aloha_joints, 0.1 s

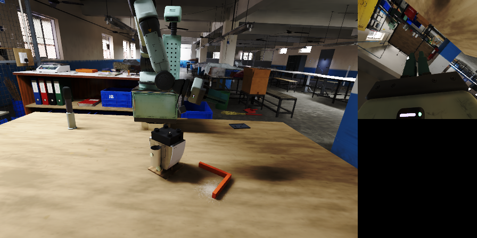R joints 3 45 22 120 -76 -57 -36, 423 292 274, 14 96 -23, -69 -8 -72, 11. Camera 1076 125 413, -95 1 -32, 0 100 4
[0.048, 0.784, 0.382, 2.097, -1.327, -0.997, -0.621, 0.12]

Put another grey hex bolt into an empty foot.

[-0.062, 0.745, 0.387, 2.132, -1.244, -0.882, -0.761, 0.12]
